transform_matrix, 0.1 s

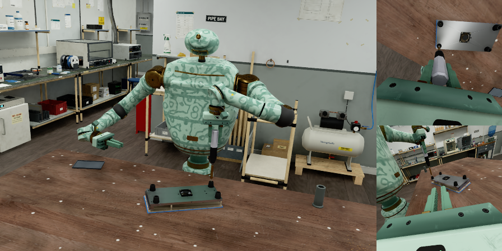R 365 -298 932, 15 99 -7, 99 -15 0, 10. L 348 156 1026, 0 0 -100, 36 -93 0, 29. Base. Camera 1757 454 1515, -92 -27 -29, -30 95 5
right matrix: 0.012 0.988 0.153 0.365 0.071 -0.153 0.986 -0.298 0.997 -0.001 -0.072 0.932; gripper: 0.010
left matrix: 0.932 0.362 0.000 0.348 0.362 -0.932 0.002 0.156 0.001 -0.002 -1.000 1.026; gripper: 0.029
base: 0.000 0.000 0.000

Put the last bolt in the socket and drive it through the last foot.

right matrix: 0.012 0.988 0.153 0.365 0.073 -0.153 0.986 -0.299 0.997 -0.001 -0.074 0.932
left matrix: 0.932 0.362 0.001 0.348 0.362 -0.932 0.002 0.156 0.002 -0.002 -1.000 1.022; gripper: 0.019
